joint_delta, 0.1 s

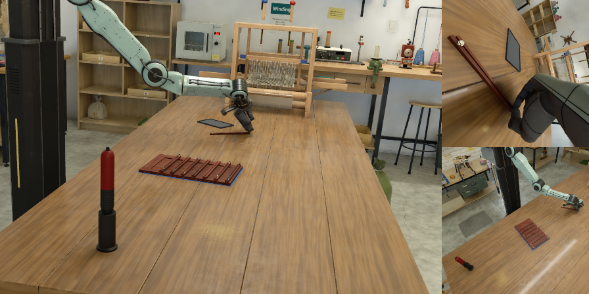R joints -25 38 50 44 -68 -116, 667 421 14, 45 27 -85, -51 86 0, 0, tips 22 47 128, 25 66 130, 8 52 81, -13 49 72. Torso joints 610. Base. Camera 1140 -1741 566, -26 93 -28, 96 29 7

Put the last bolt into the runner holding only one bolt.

R500500499500500500500t500501499i500497498r500500500 B500500500
